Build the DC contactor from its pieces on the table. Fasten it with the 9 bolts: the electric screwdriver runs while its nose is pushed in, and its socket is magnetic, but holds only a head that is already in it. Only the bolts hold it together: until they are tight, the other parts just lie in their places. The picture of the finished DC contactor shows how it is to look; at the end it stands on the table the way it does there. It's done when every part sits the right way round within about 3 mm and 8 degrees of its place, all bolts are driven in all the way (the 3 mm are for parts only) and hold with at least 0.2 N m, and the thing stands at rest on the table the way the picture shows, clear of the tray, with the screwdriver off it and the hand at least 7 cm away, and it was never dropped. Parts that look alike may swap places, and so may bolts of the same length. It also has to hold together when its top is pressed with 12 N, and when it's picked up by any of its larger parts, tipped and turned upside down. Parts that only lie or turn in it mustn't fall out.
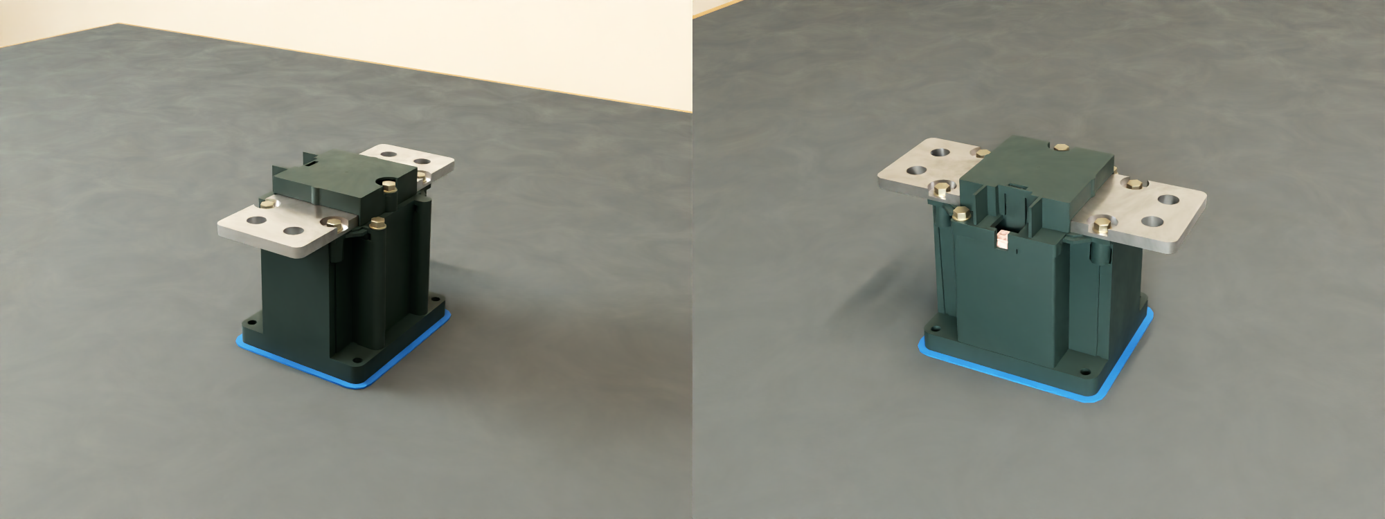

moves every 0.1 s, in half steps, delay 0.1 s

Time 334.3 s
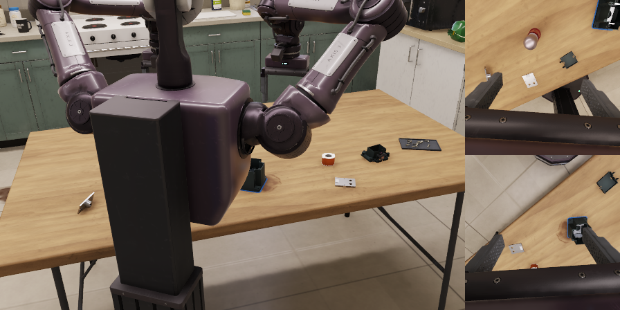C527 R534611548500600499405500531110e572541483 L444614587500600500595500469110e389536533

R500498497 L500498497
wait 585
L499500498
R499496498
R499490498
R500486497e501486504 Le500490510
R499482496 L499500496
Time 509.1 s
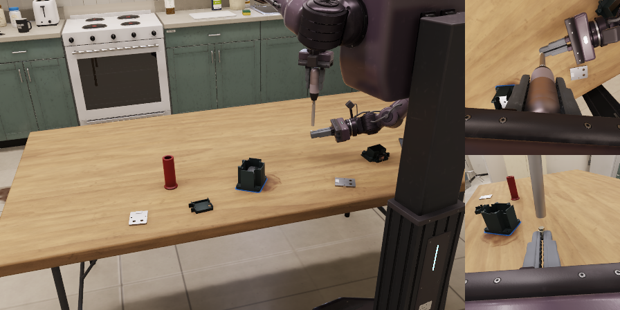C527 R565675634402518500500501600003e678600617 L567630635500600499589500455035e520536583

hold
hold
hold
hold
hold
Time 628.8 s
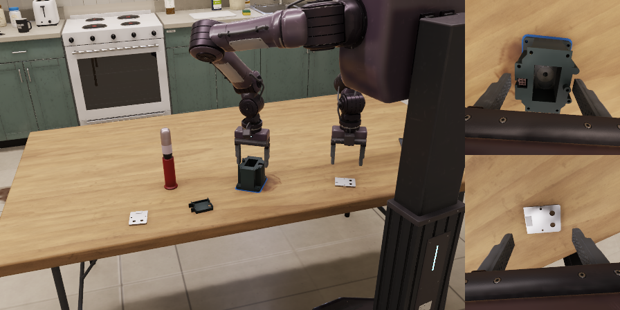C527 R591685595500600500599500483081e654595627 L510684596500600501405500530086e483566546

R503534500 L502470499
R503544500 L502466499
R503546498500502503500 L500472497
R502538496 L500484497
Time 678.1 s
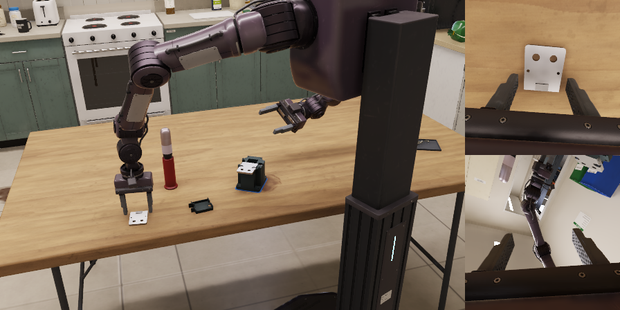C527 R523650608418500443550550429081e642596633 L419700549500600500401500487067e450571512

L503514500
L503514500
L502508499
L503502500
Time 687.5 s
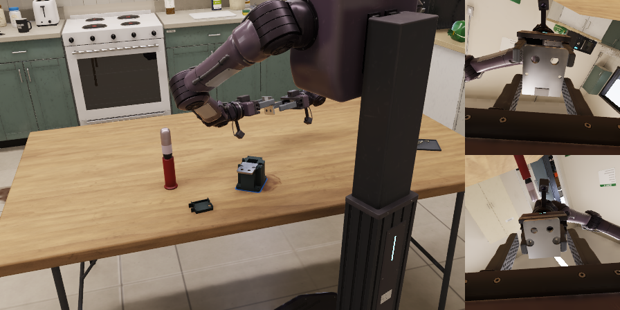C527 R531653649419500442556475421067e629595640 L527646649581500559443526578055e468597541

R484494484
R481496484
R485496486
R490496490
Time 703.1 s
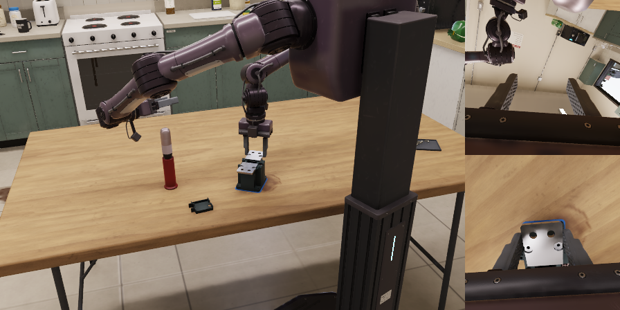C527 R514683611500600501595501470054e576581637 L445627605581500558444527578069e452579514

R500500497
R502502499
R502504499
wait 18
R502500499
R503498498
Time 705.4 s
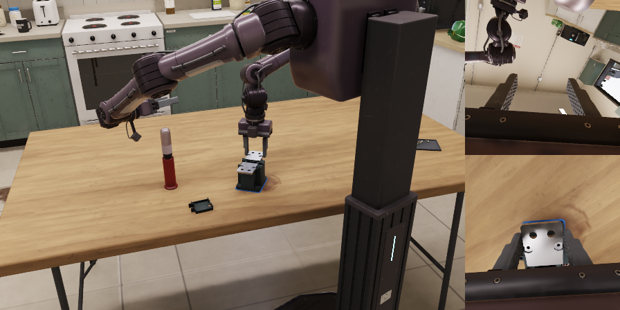C527 R514683611500600501596500471054e575581636 L445627605581500558444527578069e452579514

hold
R503500498
R504500499503500500500
R504502499
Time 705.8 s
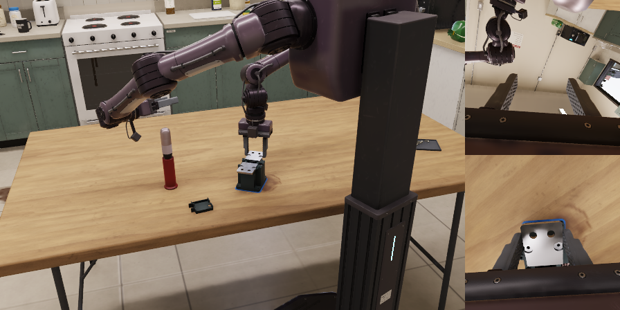C527 R514683611500600501595500470054e575581637 L445627605581500558444527578069e452579514

R504504499
hold
R504506499
hold
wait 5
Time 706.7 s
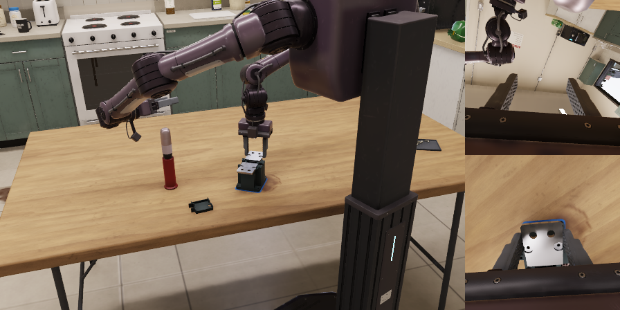C527 R514683611500600502595500470054e575581636 L445627605581500558444527578069e452579514

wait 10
R504504499501500502514
R504504499501500502511
hold
hold
hold
hold
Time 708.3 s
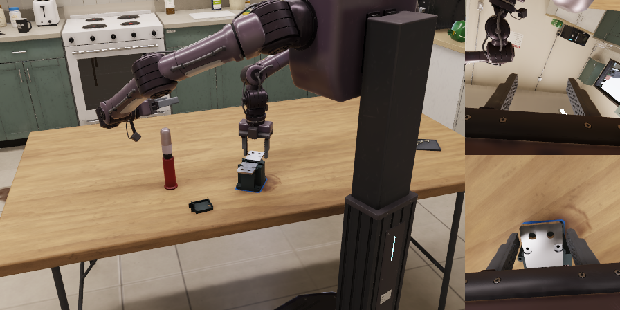C527 R514684611500600502595501470065e575582636 L445627605581500558444527578069e452579514

hold
hold
R503500500
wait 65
L504498499501500502493
R504494499 L504498499496500501500
R503490498 L503500498489498498500
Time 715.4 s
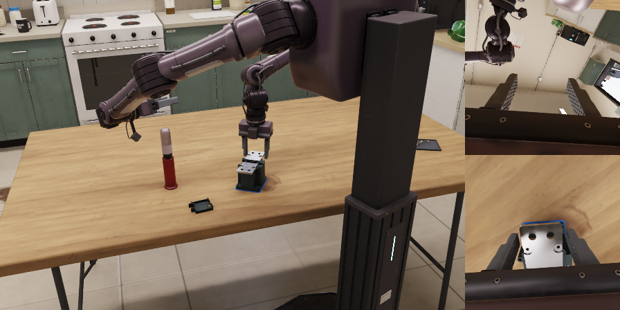C527 R514684611500600502595501470065e575582636 L445627605581500558444526578069e452579514

R507482500500502500500 L502502496478496496500
R516474501498502501460 L502504496465496495500
R530470508498504501460 L502506496449494494500
R547472518498506501460 L504510495438490492500
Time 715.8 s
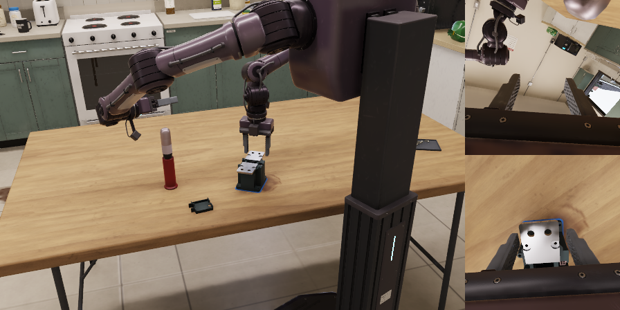C527 R515680611499600502595501469065e577580638 L445628605580508560443541571062e451574512

R566478527498508501500 L503510493431486492500
R582486533497510502500e576484539 L501512494428482492500
R590492535495512503460 L498512494428478492500
R593494535495512503472 L499512491429474493500
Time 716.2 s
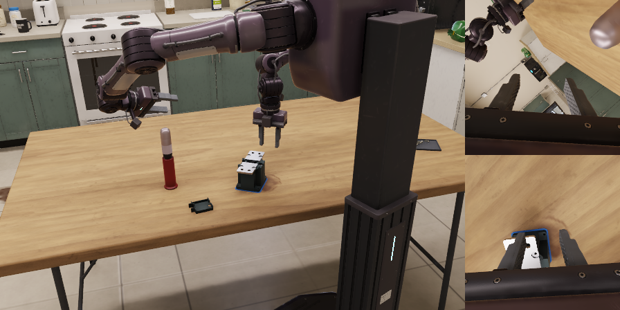C527 R529675616498600500593502464039e591577646 L445630604575533557441573535062e448561511

R596496536496512501500 L499510491432468494500
R594498537496514501500 L498510490433464495500
R593500535497514502500 L498510490434462497500
R591500536497512502500 L499508491438458499500
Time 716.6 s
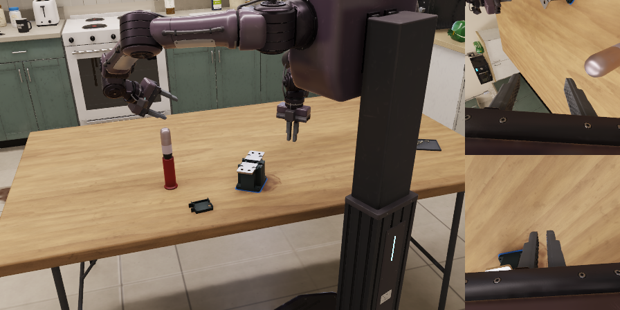C527 R549674624496600497589502454011e615574651 L443633602564559550444580479062e448553511

R593500535496512501500e596474491 L499508491442454501500
R594502534494512502500 L496510491443450503500
R593502535495512503500 L496510491446448503500
R593506535497514502500 L496510491450444506500
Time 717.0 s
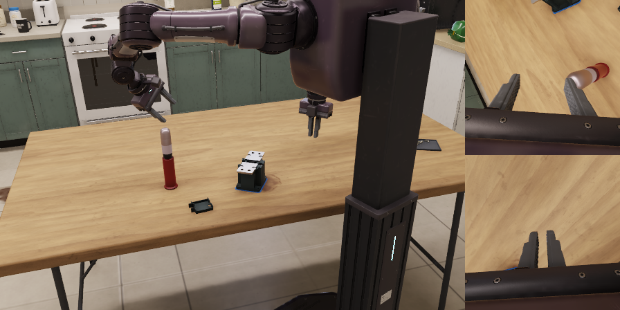C527 R569675632494600495584502446011e638569648 L442636600548579538461558428062e448549512

R591508536496514501500 L496508491452442509500
R590510535496512501500 L498506490455440512500
R592510534496512501500 L495506489460438516500
R594510534496512501500 L494508487464436518500
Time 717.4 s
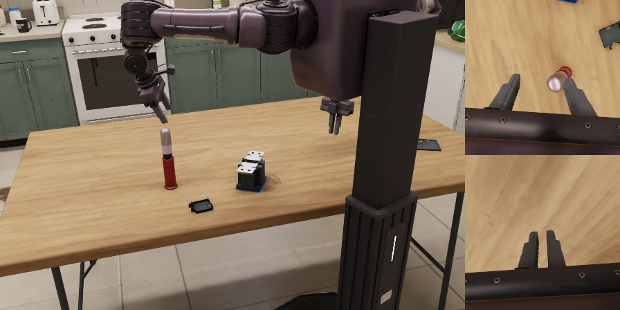C527 R590676640492599492578501438011e656564640 L441638598528593523497525403062e448548515

R593510535497512502500 L495510489468438517500
R592510534497514502500 L493514490473442517500
R589508533496514501500 L494524492480452517500
R589506533496512501500 L496536491485466513500
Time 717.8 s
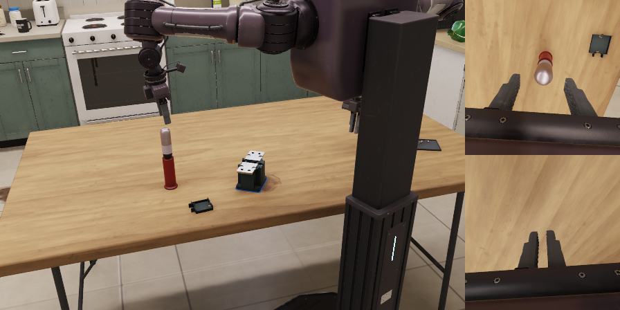C527 R611679647490599490571500430011e668559631 L439640596508599507541503409062e448548522

R589510533496512501500 L497548492490478507500
R589514533496512501500 L498556497495488503500
R590516535496512501500 L498554497
R591516536496512501500 L500546497
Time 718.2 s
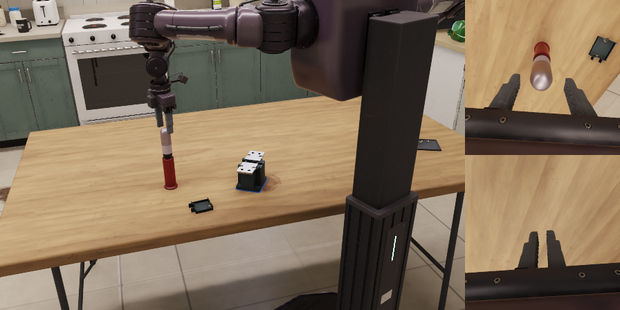C527 R631682655488598487564498424011e672557627 L439651595500600500558499418062e449552528

R592516534496512501500 L500534497
R586514533496512501500 L502522496
R583518532494512499500 L500510497501500502500
R581522532494512499500 L500504497
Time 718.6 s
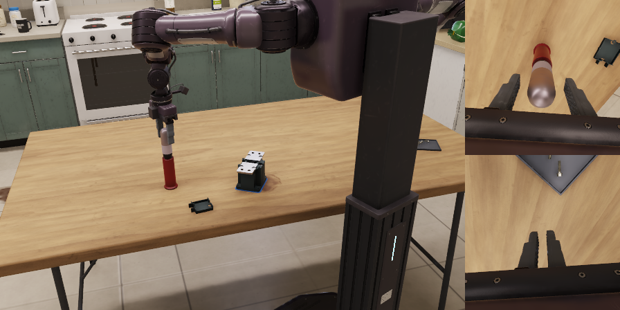C527 R651685663486598484557495418011e672558627 L439659595500600500558500418062e449556530

R570526527497510500500
R554530518500508500500e469528526
R534530510500504500500
R516526509500502500500
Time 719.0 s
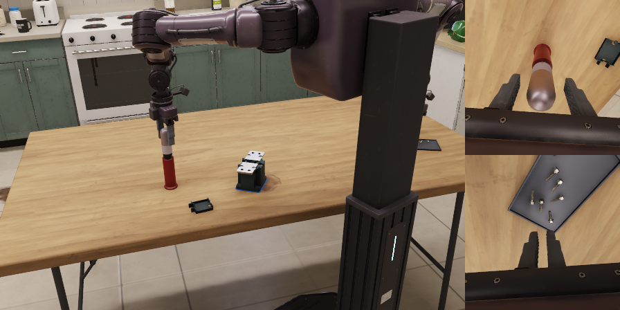C527 R667692669484597482550492414011e666564632 L439660595500600500558500418062e449556530

R507522500
R502514499
R500508497
hold
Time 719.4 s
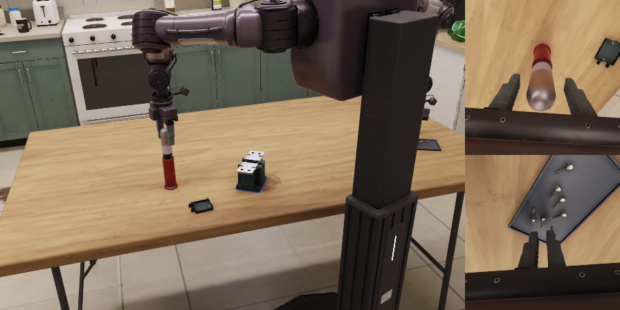C527 R669697670484597482550492414011e662569635 L439660595500600500558500418062e449556530

hold
hold
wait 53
R499502496 L499502496
R501506494500498497500 L499508496
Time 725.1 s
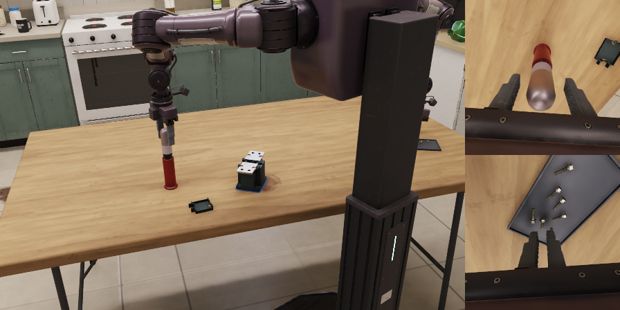C527 R669697670484597482550492414011e662569635 L439660595500600500558500418062e449556530

R502510496 L499514496
R502512499 L499516498
R499512498 L497520500
R500510497500500500489 L499522498e504506517
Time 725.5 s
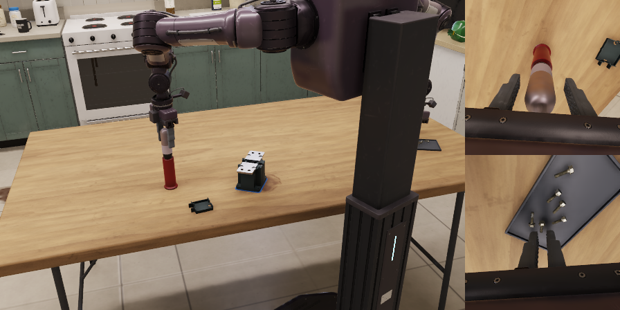C527 R669700670485597482550492414011e661571635 L439662595500600500558500418062e450557531

R500506497 L500518497
L499512498500500500460
L499508496500500500460
R500496497 L500502497502500499460
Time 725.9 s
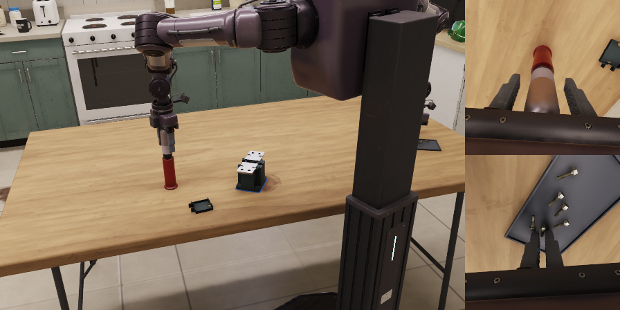C527 R669702670485597482550491414003e659573635 L438667595500600499558500418062e450559533

L500498497
L500498497500500500460
L499498498500500500461
hold
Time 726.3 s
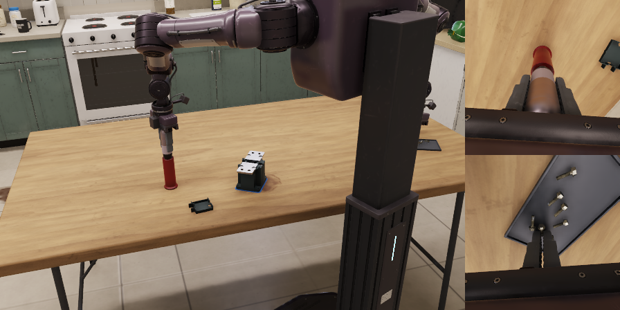C527 R669702670485597482550491414003e660573635 L439667595500600500558500418034e450559532

hold
hold
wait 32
R500496497 L500496497
R500490497 L500488497
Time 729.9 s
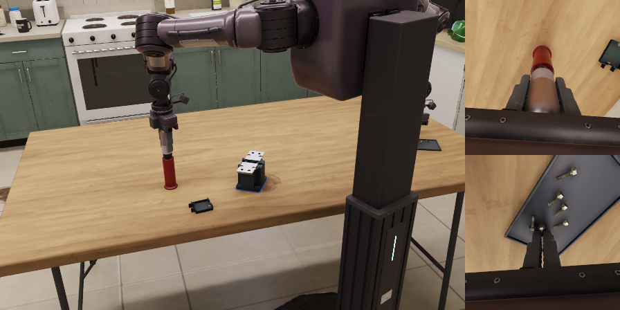C527 R669702670485597482550491414003e660573635 L438667595500600500558499418034e450559533

R498482497501498502500 L500474497
R495470496 L505458497
R487462492501492504500 L504440495
R470462485502484510500 L503426493
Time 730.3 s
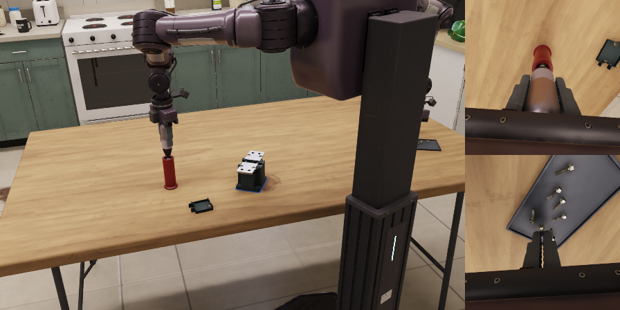C527 R668697670485597482552493415003e662569634 L439660595500600500558500418034e450557531

R452464477506474515500 L502418496
R433470471508464521500 L500414497
R418478467509454528500 L504416499e502456496
R408488462512450531500 L510422500500498500500e504446502
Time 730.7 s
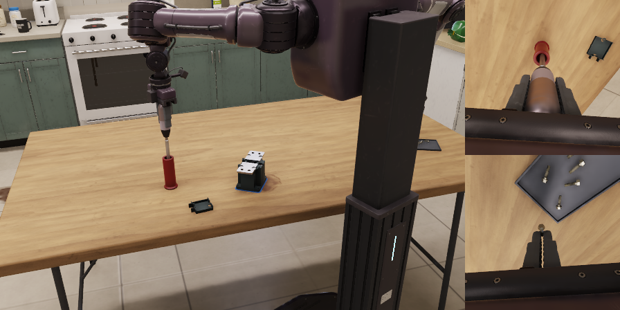C527 R656690665476595482570505429003e668562631 L439642595500600500558500419034e449550526

R403492463516448533500 L521432505500496500500e507446507
R402492461518448533500 L535446512500492500500
R404488460520448532500 L554464514500488500500e510472518
R401484459523450533500 L569476518500484500500e511472526
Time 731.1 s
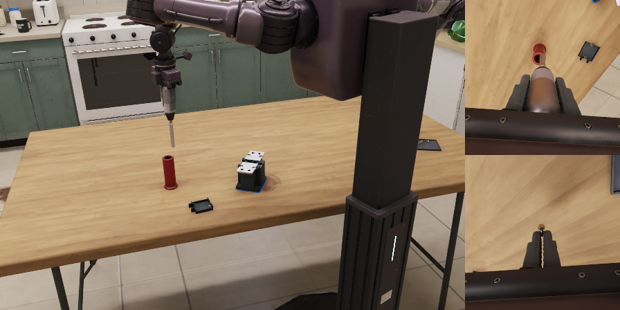C527 R635688657460590481588531465003e670560629 L445629597500600500562500421034e450539526

R399486461526452533500 L580492520500482500500
R399486463527452532500 L588500524500480500500
R397486464528454534500 L592504526500480500500e512500548
R395488461531456534500 L597504530500480500500e521484558
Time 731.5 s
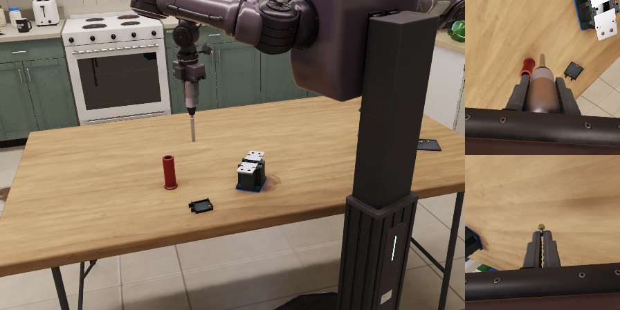C527 R612685649446582481583556507003e670560629 L464628603499600500572500431034e452536532

R397488457533456533500 L599502531502480499500e525486560
R403482458535458532500 L599500526502480499500
R404480460537460532500 L598498525500478500500
R402484461538462534500e467522526 L595498524500478500500e536494565
